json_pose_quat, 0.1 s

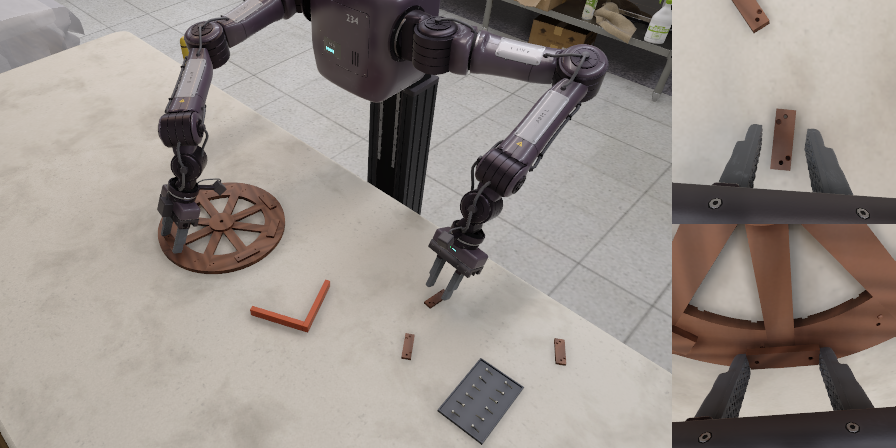R 671 -31 792, 40 -7 -92, 16 99 0, 57. L 348 505 801, 40 -4 -91, -11 -99 0, 36. Base. Camera 1026 895 1739, -49 -51 -70, -71 70 -1
{"right": {"position": [0.671, -0.031, 0.792], "rotation": [0.205, 0.077, 0.976, -0.019], "gripper": 0.057}, "left": {"position": [0.348, 0.505, 0.801], "rotation": [0.011, 0.977, -0.051, 0.208], "gripper": 0.036}, "base": [0.000, 0.000, 0.000]}

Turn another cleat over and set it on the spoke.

{"right": {"gripper": 0.047}, "left": {"position": [0.349, 0.504, 0.799]}}
